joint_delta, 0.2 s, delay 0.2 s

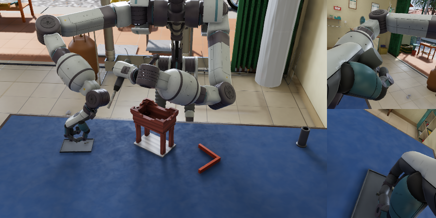R joints 118 60 -120 110 56 -90 151, 648 -433 789, 10 3 -100, -1 -100 -3, 0, tips 25 50 132, 28 66 135, 9 56 79. L joints 81 6 -46 92 113 -90 -9, 507 -211 1080, -73 -11 -67, 13 95 -30, 0, tips 48 -80 126, 30 -52 81, 8 -50 80. Torso joints 435. Base. Camera 1868 71 1803, -83 -7 -55, -8 100 0

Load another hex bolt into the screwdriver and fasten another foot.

R520507518492553507405500t501507496i502492495m500500500 L501500500501498500499500t496489491i500495488m500494493 B500500500
